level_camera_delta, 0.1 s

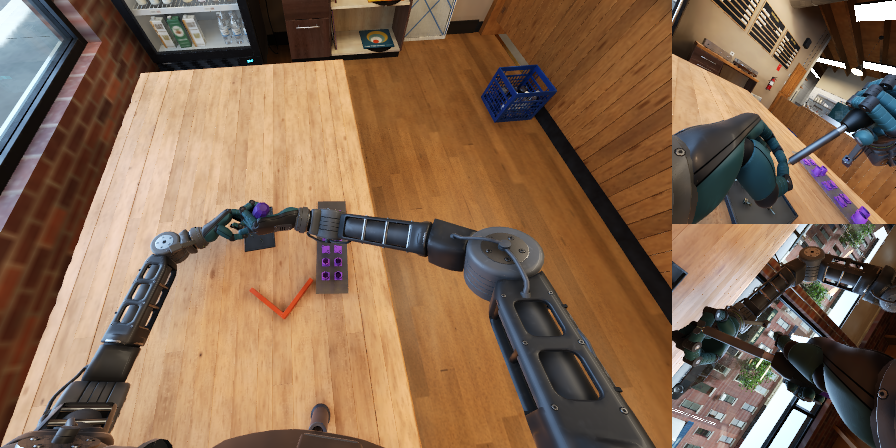R -226 491 285, -74 -18 65, -63 -17 -76, 0, tips 65 95 79, 21 38 82, 5 32 71, -11 38 73. L -247 634 275, 94 32 -12, -19 18 -97, 0, tips 17 -40 106, 19 -52 108, 7 -45 63, -10 -43 56. Base. Head 7 66. Camera 702, 0 91 41, 100 0 0

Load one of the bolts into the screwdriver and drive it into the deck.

R500500501500500500500t499500500i500500495m500502495r500500496 L499499500497505501500t501496497i501504497m500500500r500500500 B500500500
